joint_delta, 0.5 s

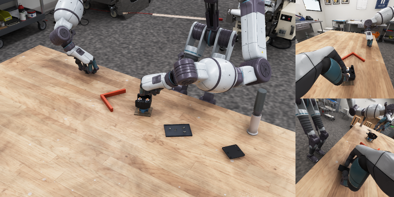R joints 87 69 -94 88 124 -66 -89, 545 -430 766, -19 -1 -98, -7 100 0, 7, tips 24 39 133, 26 76 135, 9 55 79. L joints 57 24 -28 90 78 -84 -11, 683 45 884, -42 -31 -85, -58 81 -1, 4, tips 21 -41 153, 24 -75 155, 9 -54 93. Torso joints 479. Base. Camera 1772 676 1699, -71 -42 -56, -52 85 3

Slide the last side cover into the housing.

R509512509515497486514493t501507498i501493498m500500500 L500500500500500500500501t500500500i499500500m500500500 B500500500
